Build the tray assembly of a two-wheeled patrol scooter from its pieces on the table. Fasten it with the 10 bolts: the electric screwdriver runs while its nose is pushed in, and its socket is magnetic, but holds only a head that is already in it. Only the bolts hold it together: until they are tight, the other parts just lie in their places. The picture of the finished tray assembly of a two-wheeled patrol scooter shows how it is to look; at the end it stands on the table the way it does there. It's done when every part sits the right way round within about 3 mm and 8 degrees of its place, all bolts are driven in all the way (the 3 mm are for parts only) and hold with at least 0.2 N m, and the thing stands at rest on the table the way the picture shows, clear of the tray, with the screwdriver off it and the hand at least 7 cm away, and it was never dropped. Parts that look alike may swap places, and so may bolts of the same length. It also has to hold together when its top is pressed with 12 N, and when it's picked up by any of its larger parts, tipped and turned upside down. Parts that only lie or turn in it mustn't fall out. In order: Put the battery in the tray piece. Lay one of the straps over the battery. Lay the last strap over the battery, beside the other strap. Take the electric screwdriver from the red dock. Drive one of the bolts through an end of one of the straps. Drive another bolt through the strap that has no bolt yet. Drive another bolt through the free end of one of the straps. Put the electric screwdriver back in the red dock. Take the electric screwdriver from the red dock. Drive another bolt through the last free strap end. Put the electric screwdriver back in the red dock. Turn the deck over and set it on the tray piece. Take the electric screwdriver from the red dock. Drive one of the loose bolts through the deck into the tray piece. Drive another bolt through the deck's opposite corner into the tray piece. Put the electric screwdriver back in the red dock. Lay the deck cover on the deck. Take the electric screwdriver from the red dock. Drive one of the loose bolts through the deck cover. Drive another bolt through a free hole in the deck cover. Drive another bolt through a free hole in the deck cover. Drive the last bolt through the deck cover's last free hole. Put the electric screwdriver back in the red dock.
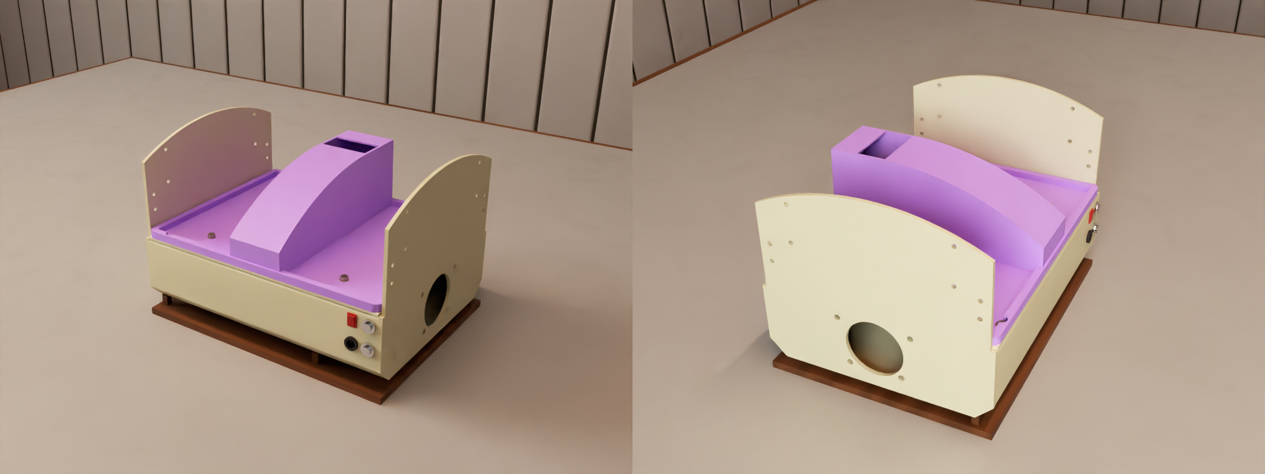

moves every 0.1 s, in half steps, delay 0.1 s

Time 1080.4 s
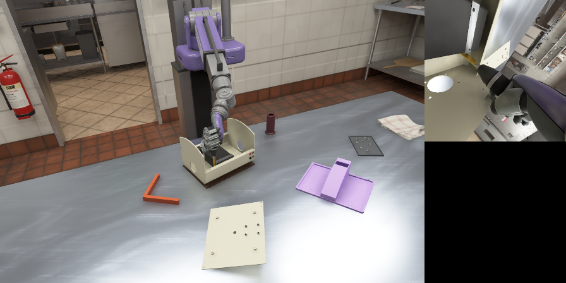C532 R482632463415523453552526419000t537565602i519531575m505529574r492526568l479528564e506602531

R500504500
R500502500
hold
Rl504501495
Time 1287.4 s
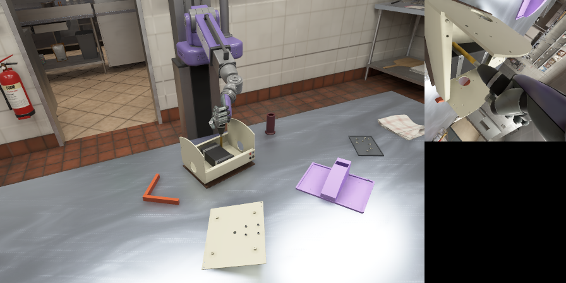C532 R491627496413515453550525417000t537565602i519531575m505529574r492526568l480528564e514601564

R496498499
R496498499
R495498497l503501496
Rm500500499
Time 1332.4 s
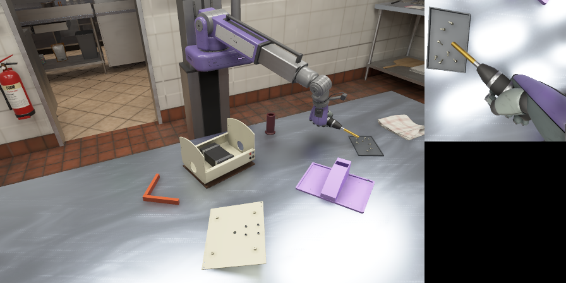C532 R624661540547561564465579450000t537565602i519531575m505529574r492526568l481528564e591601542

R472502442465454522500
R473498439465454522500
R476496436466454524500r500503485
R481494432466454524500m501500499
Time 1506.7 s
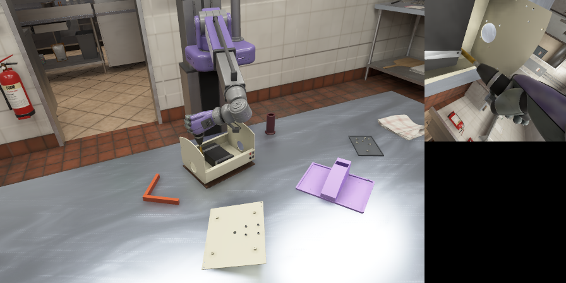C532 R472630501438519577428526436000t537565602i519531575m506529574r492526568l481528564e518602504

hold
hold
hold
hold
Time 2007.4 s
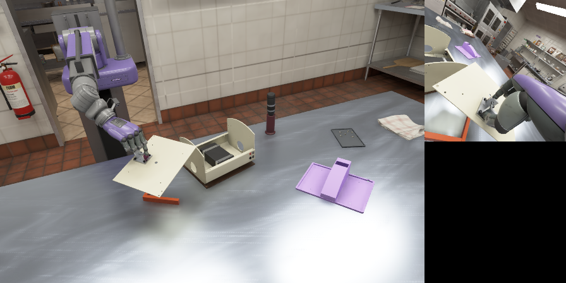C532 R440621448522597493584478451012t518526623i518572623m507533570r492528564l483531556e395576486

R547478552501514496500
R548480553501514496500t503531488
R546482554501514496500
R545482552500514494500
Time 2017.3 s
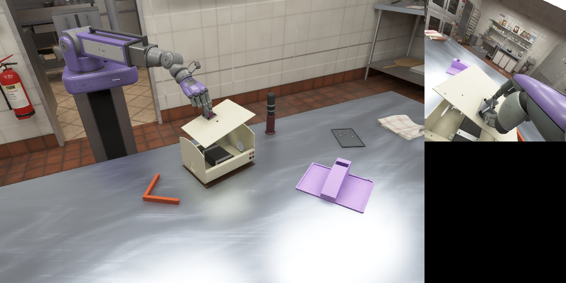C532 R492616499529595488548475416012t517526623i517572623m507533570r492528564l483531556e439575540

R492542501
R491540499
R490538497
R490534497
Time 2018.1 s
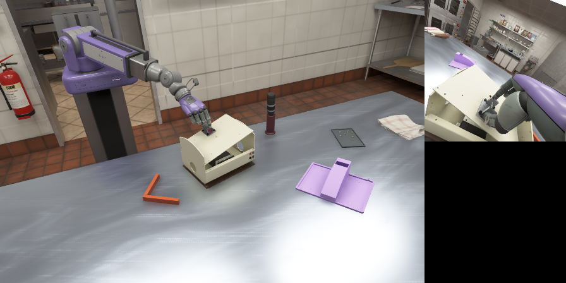C532 R490633498531594488548474416012t517526623i517572623m507533570r492528564l483531556e437589539

R501518504492500507500
R501514504491500510500
R501512504491500510500
R501510504491500510500
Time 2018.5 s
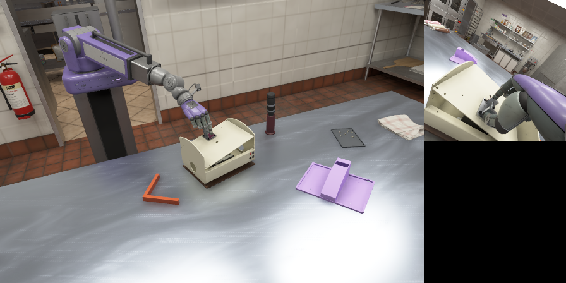C532 R490638499526595485549474417012t517526623i518572623m507533570r492528564l483531556e439592540

R501508504491500510500
R501506504491502510500
R501506504491500510500
R501504504492500509500
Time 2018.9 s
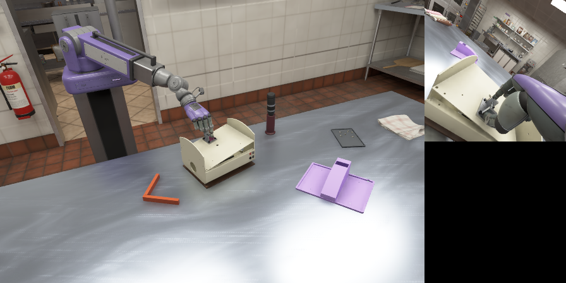C532 R491641499517596479551473418012t517526623i518572623m507533570r492528564l483531556e444595542

R499504504494500506500
R499502504494500506500
R499502504493500504500
R501502504493500504500
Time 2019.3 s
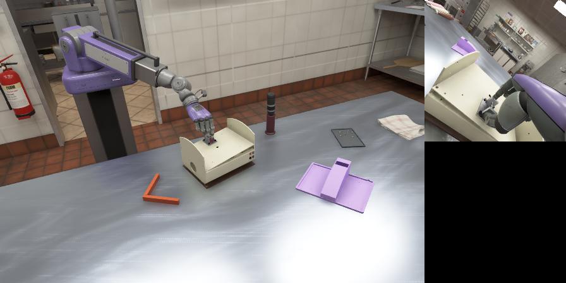C532 R491643499511596476553473419012t517526623i518572623m507533570r492528564l483531556e446596544

R501500502
R501498502496500501500
hold
hold
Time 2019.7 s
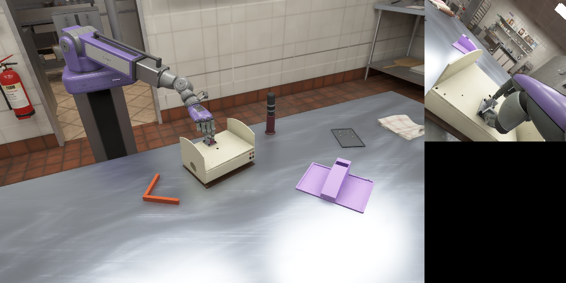C532 R491645499509596474553473420012t517526623i518572623m507533570r492528564l483531556e447597544

Rt504531488
hold
hold
hold
hold
hold
hold
hold
hold
Rt504532487
hold
hold
hold
hold
hold
hold
Rt505531487
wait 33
Rt505532487
hold
hold
hold
hold
hold
hold
hold
hold
hold
hold
hold
hold
hold
hold
hold
hold
hold
hold
hold
hold
hold
hold
R499494503
R499496503
R498498501
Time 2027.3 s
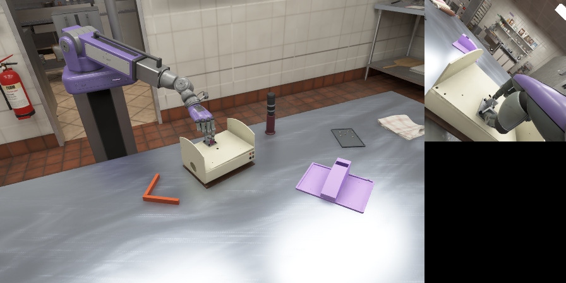C532 R491645499509596473554473420012t517526623i518572623m507533570r492528564l483531556e447597544

R498500501
R498500501
R499500503t505532487
R499502503
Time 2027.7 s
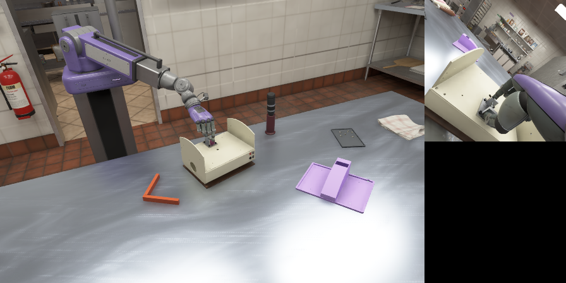C532 R492646499509596473554473420011t517526623i518572623m507533570r492528564l483531556e447598544

R499504503
R498494501t505531488
R498492501t506530488
hold
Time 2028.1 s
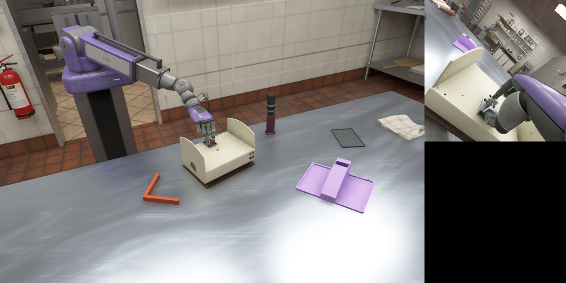C532 R492646499509596473554473420011t517526622i518573623m507533570r492528564l483531556e447598544

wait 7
R497494505
R496496506
R496496506t505530488
hold
R498496501
R501496497
hold
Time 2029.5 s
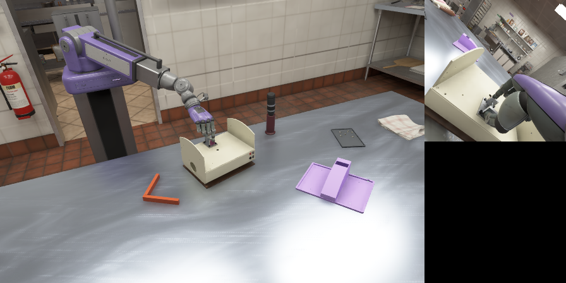C532 R491646499509596473554473420011t518527622i518573623m507533570r492528564l483531556e447598544

hold
hold
R497496503
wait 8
R499500503502500499500t504520494i501477495
Rt501505499i500495499r500500499
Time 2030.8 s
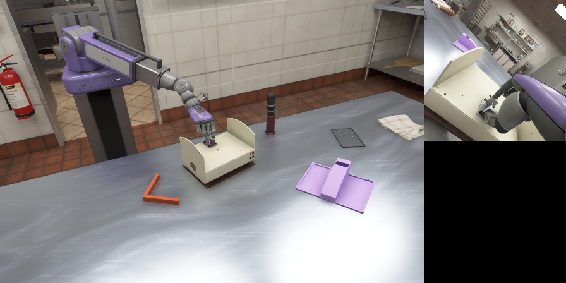C532 R491646499509596473554473420011t517527622i518573623m507533570r492528564l483531556e447598544

R498500501500500500500t500499500i500501500r500500501
R498500501r499500500
Rt501499500i501500500r500500499
Rt501499500r500500499
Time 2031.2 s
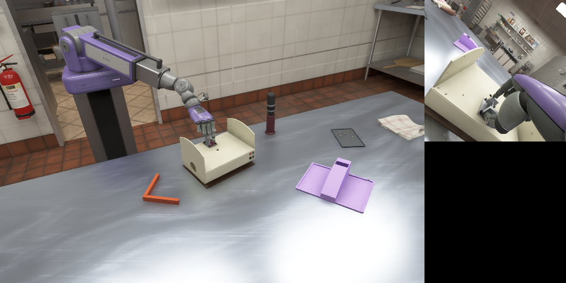C532 R492646500509596474554474420014t517525623i517576623m507533570r492528565l483531557e447598544

Rt501496500i501502500
Rt499490499i499507500m500501507r500500503l500499504
Rt498487499i498511499m500501511r500501506l499500504
Rt498488500i498511499m500502511l499500506
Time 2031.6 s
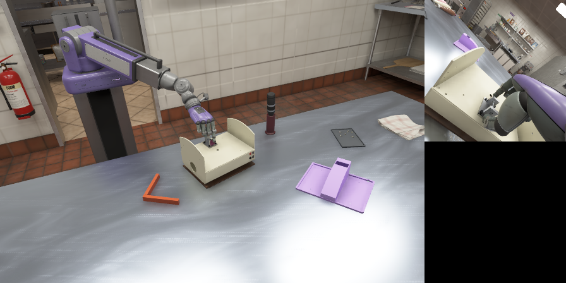C532 R492646500509596474554474420023t517519622i518581623m507533574r492528567l483531558e447598544

Ri498506499m499503508l500500507
Ri499502500m499502506r499502507l500501509
Ri499499500m500501505r499502507
Ri500498500m500501503r499501503l500502505
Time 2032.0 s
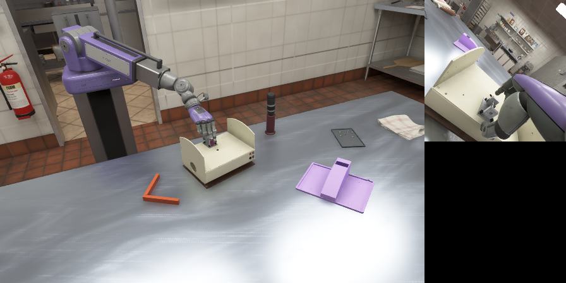C532 R491646499509596474554473420038t516509622i515589622m506536585r491531576l482531568e447599544

Ri500497500r500500502
Rr500500501
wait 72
R498496501
R497490503
R497480505
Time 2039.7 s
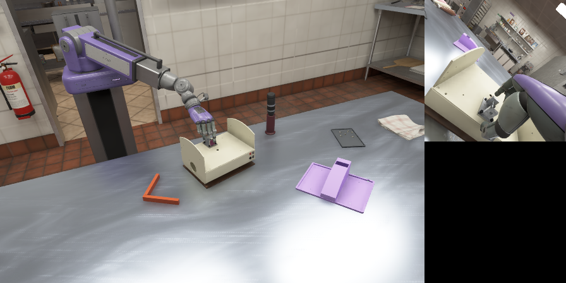C532 R491646500509596474554473420037t516509622i516586622m506536587r491531578l482533570e447598544

R496462508
R494446506
R485432505501502502500t499497500i499503500
R472428499502504506500t500494499i500507499
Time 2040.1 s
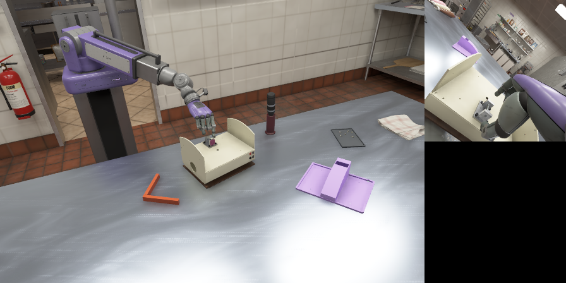C532 R491638501509596474554473420037t516509622i516586622m506536587r491531578l482533570e446590546

R451436493503508509500t500491500i500509499
R432450485505510515500t500489500i500510498
R413466481505514521500t499489500i500510497
R401478477506516523500t499490500i500508498
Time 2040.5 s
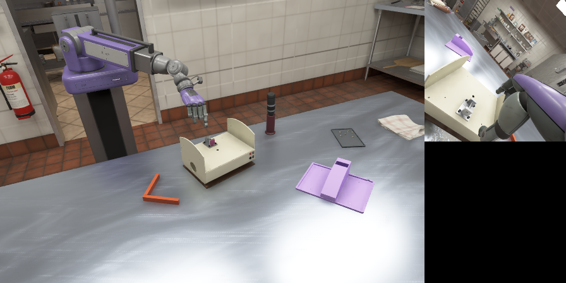C532 R480626499499597476551480416054t515498622i515597621m506536587r491531578l482533570e440579544

R394484475506518525500
R392486475508518525500
R392488475506518525500i500501500
R390488474507518527500
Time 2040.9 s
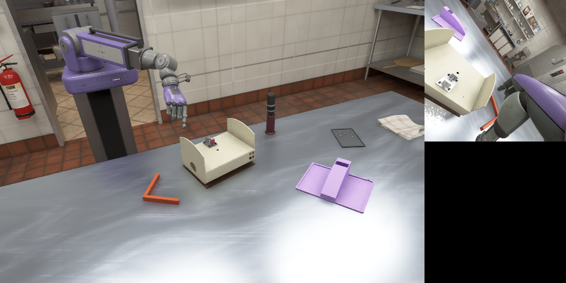C532 R459624494482597482543492410065t514490622i515603619m506536587r491531578l482533570e430574540

R390490474507518527500
R390490474507518527500
R392492473507518527500
R393492471507520527500
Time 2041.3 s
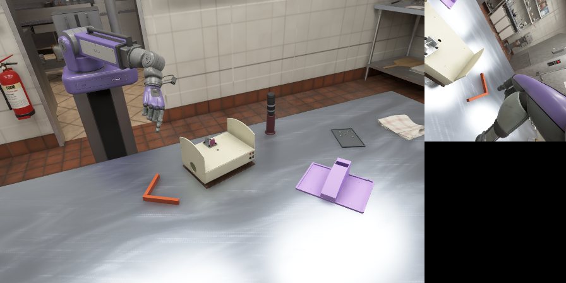C532 R439622490465593489534502406065t514490622i515603619m506536587r491531578l482533570e424572536

R393492471507520527500
R391492472506518525500
R392492473506518525500
R389492472507518527500
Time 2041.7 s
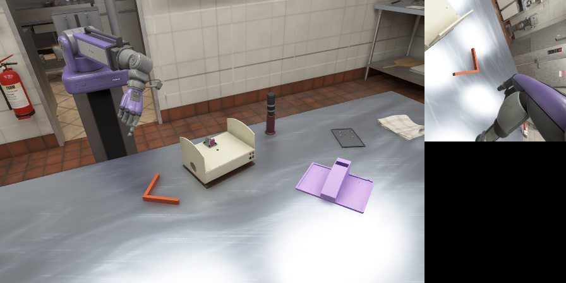C532 R415620485448585501518512402065t514490622i515603619m506536587r491531578l482533570e414571527

R391492472507518527500
R391494472507518527500
R392494473507518527500
R390494474507518527500
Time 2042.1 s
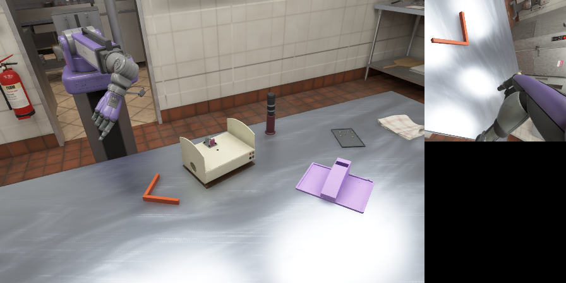C532 R393619480435575513503520402065t514490622i515603619m506536587r491531578l482533570e405572519

R387492473507518527500
R387492473507518527500
R389494472506518525500
R391496472506516525500
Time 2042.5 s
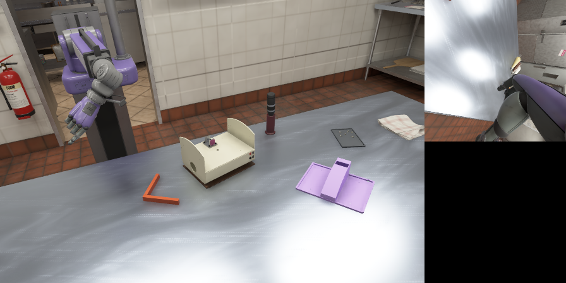C532 R370617475425561525487524404065t514490622i515603619m506536587r491531578l482533570e395575509

R400496473506516525500
R412494477506514523500
R433496483504510518500
R452498489502506512500
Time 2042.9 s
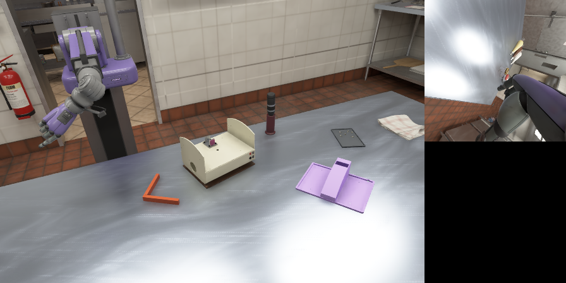C532 R351615471420548536473526407065t514490622i515603619m506536587r491531578l482533570e386578500

R475498494
hold
hold
hold
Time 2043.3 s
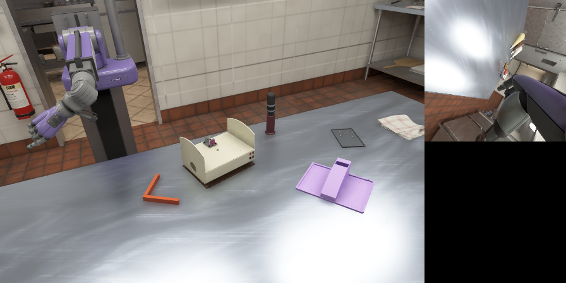C532 R347615470419545538471525408065t514490622i515603619m506536587r491531578l482533570e384579499

hold
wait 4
B500501500
B500504500
B500509500
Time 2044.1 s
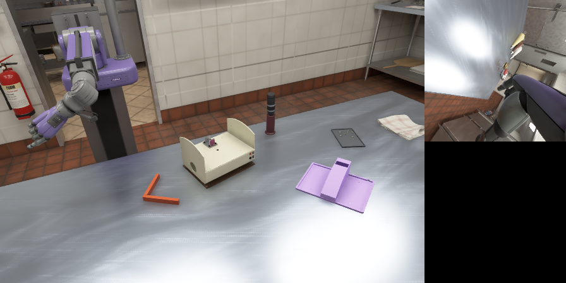C532 R347615470419545538471525408065t514490622i515603619m506536587r491531578l482533570e385579499

B501514500
B501518500
B501522500
B501526500
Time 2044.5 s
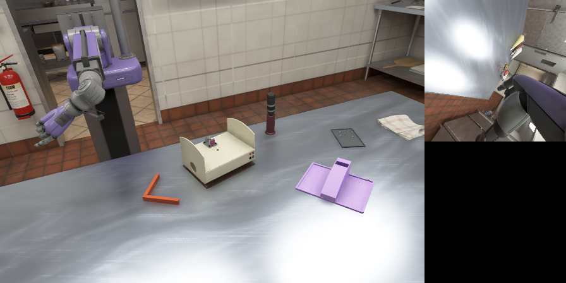C532 R355615472419545538471525408065t514490622i515603619m506536587r491531578l482533570e392579502

B501530500
B502535500
B502539500
B502542500
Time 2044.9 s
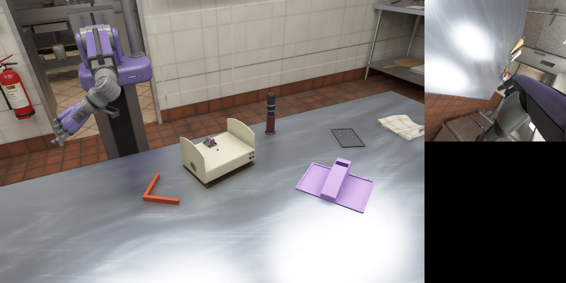C532 R369615477419545538471525408065t514490622i515603619m506536587r491531578l482533570e407579506

B502546500
B502550500
B502553500
B502556500
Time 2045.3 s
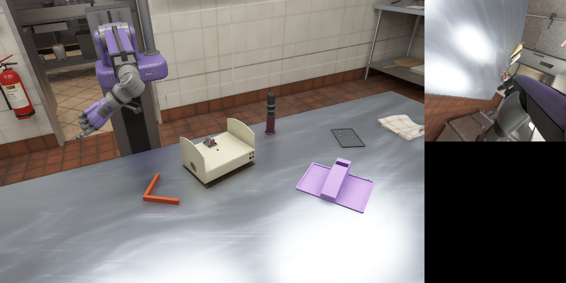C532 R389615483419545538471525408065t514490622i515603619m506536587r491531578l482533570e427579513

B503560500
B503561500
B503563500
B503566500
